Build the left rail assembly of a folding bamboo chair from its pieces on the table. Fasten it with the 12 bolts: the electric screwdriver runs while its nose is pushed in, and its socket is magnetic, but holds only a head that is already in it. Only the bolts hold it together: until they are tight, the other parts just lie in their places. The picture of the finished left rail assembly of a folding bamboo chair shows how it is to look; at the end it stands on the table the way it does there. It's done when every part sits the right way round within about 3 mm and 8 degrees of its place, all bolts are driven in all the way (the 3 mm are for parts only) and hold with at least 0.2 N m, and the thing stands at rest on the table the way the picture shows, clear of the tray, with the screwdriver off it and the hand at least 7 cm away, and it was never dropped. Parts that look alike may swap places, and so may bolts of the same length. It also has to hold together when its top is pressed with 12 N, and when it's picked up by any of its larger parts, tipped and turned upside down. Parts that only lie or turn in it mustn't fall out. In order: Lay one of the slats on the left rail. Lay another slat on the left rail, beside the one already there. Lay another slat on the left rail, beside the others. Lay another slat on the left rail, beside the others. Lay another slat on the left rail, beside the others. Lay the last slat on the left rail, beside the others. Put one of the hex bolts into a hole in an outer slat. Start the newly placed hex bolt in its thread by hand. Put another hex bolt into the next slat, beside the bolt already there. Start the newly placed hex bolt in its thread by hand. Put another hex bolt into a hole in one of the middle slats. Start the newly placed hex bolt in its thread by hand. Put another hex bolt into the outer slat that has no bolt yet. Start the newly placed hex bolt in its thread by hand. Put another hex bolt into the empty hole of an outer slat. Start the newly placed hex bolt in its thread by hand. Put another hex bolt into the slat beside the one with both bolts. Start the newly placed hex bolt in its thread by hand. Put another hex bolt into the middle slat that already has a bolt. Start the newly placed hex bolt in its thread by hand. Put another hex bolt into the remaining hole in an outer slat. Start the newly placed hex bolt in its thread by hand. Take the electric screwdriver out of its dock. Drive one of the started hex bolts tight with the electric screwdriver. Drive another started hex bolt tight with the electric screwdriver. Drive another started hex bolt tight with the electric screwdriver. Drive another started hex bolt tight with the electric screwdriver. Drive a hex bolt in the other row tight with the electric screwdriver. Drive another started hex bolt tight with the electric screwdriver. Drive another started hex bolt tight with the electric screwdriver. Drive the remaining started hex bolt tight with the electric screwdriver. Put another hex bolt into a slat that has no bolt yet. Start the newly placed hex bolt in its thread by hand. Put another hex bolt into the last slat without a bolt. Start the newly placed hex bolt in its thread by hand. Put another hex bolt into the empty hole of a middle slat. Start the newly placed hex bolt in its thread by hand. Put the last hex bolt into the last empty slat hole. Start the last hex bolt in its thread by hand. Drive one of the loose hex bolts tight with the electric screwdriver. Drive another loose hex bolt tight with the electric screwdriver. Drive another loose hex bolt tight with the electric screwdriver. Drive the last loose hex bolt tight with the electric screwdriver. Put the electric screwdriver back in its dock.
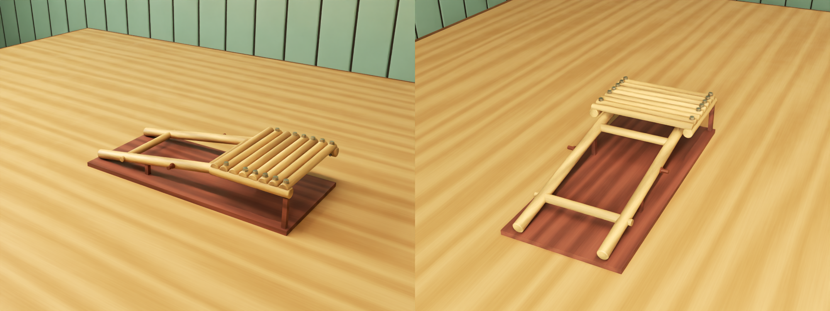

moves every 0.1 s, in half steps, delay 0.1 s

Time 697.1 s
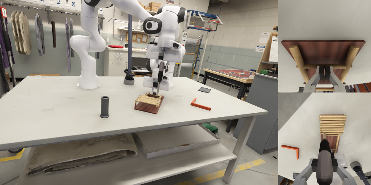C519 R537536469499600502404499529027e434445515 L539594514492597477596500471002e556450564

R504500500
hold
hold
hold
R500498500
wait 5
